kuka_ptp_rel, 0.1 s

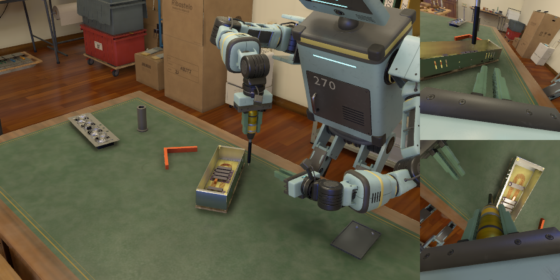R joints 128 16 -100 84 -77 84 3, 533 -45 248, 1 3 -100, 89 -46 0, 32. L joints 59 27 -40 77 119 -74 95, 500 62 115, -17 -97 -18, -99 17 0, 12. Torso joints 428. Base. Camera 1550 775 918, -62 -62 -48, -71 70 2

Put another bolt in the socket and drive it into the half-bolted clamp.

R: PTP_REL {A1 -0.47, A2 2.48, A3 -0.23, A4 -0.18, A5 -0.54, A6 0.08, A7 -2.60}
R: GRIP(0.4)
L: PTP_REL {A1 0.03, A2 0.03, A3 -0.12, A4 -0.03, A5 0.08, A6 0.06, A7 -0.05}
